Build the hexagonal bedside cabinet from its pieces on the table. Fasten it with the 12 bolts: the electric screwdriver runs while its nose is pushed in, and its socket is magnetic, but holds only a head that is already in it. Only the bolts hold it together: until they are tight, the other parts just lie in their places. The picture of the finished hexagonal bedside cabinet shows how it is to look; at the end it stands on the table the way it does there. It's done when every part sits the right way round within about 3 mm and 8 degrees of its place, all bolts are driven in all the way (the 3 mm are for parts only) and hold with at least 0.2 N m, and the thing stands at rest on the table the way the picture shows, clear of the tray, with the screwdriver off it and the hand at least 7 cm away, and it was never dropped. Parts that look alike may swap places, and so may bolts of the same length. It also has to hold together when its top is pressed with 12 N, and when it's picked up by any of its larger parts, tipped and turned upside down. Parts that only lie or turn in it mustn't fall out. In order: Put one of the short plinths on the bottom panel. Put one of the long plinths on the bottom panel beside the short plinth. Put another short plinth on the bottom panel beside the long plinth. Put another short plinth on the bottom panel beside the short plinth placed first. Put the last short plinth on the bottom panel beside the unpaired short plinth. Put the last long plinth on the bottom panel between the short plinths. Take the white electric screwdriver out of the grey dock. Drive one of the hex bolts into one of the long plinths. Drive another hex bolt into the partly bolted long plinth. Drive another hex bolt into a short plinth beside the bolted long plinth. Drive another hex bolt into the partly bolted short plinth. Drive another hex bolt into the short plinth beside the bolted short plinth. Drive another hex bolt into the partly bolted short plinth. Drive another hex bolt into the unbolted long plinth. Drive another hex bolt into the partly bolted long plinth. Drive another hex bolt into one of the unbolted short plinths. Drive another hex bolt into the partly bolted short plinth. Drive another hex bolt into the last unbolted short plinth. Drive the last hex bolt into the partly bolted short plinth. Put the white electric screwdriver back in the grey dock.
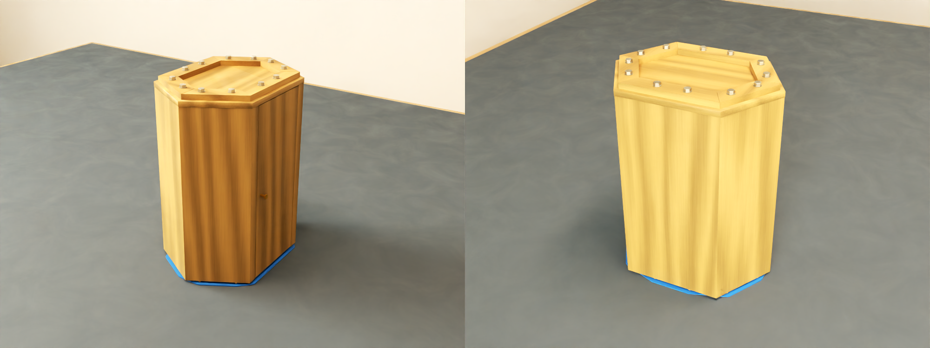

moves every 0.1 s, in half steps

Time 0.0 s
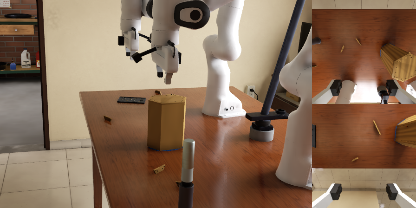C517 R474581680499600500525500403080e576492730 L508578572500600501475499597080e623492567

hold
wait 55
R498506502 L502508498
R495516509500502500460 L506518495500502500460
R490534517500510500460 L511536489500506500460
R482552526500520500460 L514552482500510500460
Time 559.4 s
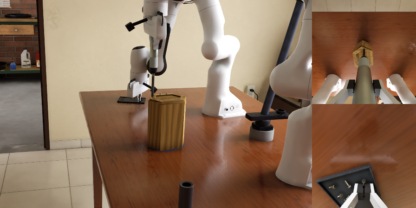C517 R480656768500600500461500408002e537510762 L499560620499600500475499597031e612495578

R500476498498500500500
R499460492496502498500
R502444478490506497500 L500506500
R510436457477514492500
R516434436469520489500
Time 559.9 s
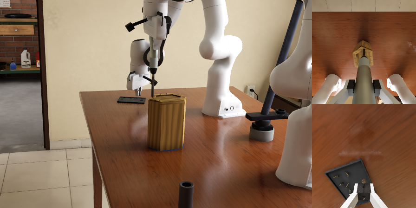C517 R480645763502600492456494410002e547503758 L499560620499600500475499597031e612495578

R519438414462522486500e550468461 L502506500
R520444399460522484500
R522448397460522480500 L502506500
R524450397460522478500
R528452397460522478500
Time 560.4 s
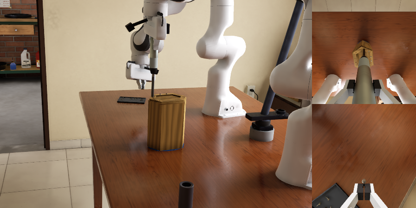C517 R486630739510590458437474427002e557496744 L499560620499600500475499597031e612495578

R532454396461520476500
R528454397461518474500 L500506500
R524456397461518474500
R522460397461516472500
R524464397461514470500
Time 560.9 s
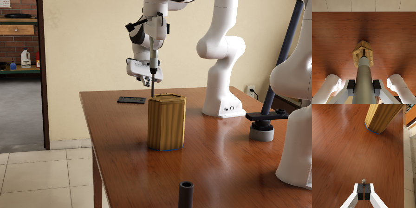C517 R492620714517571432421469448002e561494732 L499560620499600500475500597031e612495578

R526464397461514470500 L502508500
R526462397463512470500
R526460395463512468500
R523460393463510468500
R522462395463508468500e467510550
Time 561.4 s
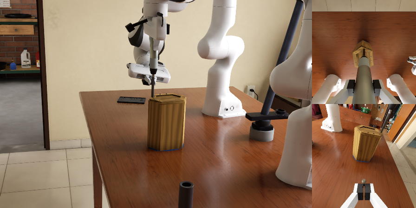C517 R499610684523536410407481469002e559495734 L499560620499600500475499597031e612495578

R522464397465506467500
R522466397465504467500
R522474403469502471500
R520486420478502478500 L500506500
R516494438487502487500 L500508500
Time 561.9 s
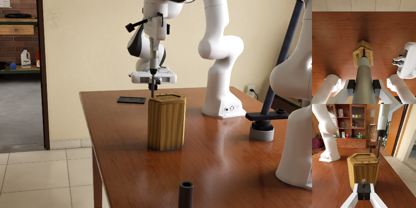C517 R505602661525505403403497474002e546501749 L499561620499600500475499597031e612495578

R512498461
R508498479
R503500492
hold
hold
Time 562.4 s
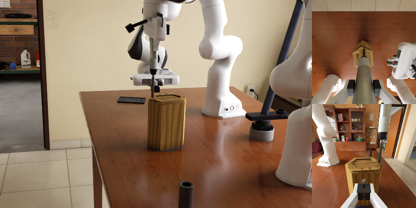C517 R507602653525500403403499475002e543503749 L499561620499600500475499597031e612495578

hold
hold
hold
hold
hold
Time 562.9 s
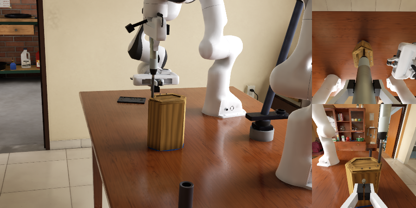C517 R507602653525501403403499475002e543503749 L499561620499600501474499597031e612495578

hold
hold
hold
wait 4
L500500500
L500490500
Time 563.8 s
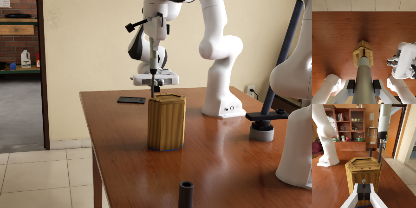C517 R507602653525501403403499475002e543503749 L499560620499600500475499597031e612495578

L500476500
L500462500
L505454508
L510458519
L520468536
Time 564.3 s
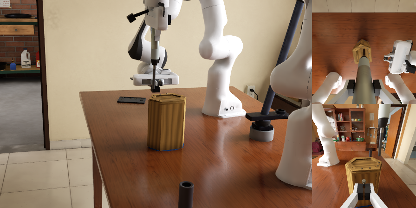C517 R507602653525500403403499475002e543503750 L500552621499600500475499597031e613495579

L529480551
L533494573e512504523
L533502591
L525504590
L512502577
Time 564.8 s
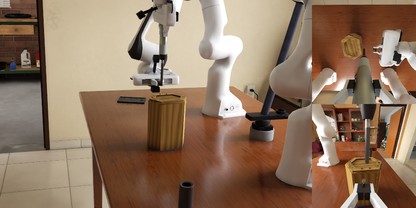C517 R507602653525501403403499475002e543503749 L508551641499600500475500597031e615497585

L499502554
L495500535
L493498515
hold
L498498500
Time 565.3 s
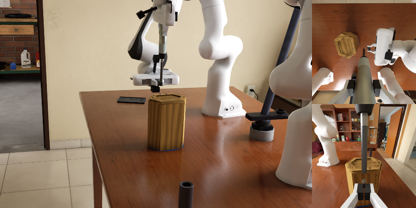C517 R507602653525501403403499475002e543503749 L508551649499600500475500597031e614500593

hold
hold
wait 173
R502502496502500500500
R501504494506500501500e505496493
R503504490512500503500
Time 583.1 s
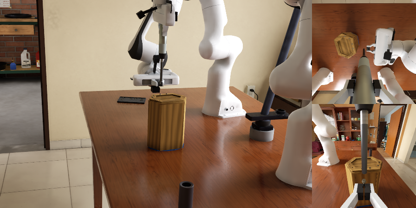C517 R507602653525502403403500475002e543502749 L508551649499600500475500597031e614500593

R503504486517500504500
R502502484517498504500
R501500488515500505500
R501498492
R502494498
